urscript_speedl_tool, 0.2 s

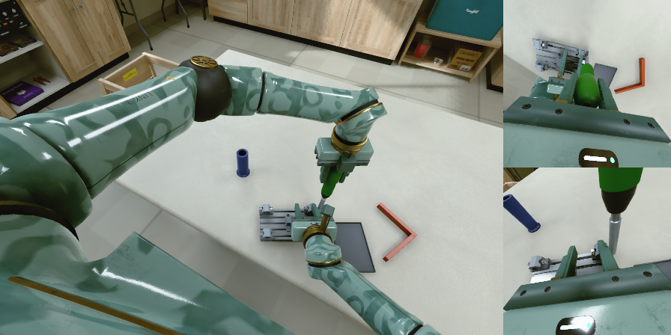R 161 657 358, 0 46 89, 100 -1 0, 39. L 203 508 363, 1 100 -1, 100 -1 0, 36. Base. Camera 718, 0 79 61, 100 0 0

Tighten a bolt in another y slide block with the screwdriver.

speedl(in_tool([0.000, 0.000, 0.000, 0.00, 0.00, 0.00]), a=5) # right
rq_move(165) # right
speedl(in_tool([0.000, 0.000, 0.000, 0.00, 0.00, 0.00]), a=5) # left
rq_move(195) # left
set_base([0.000, 0.000, 0.00])
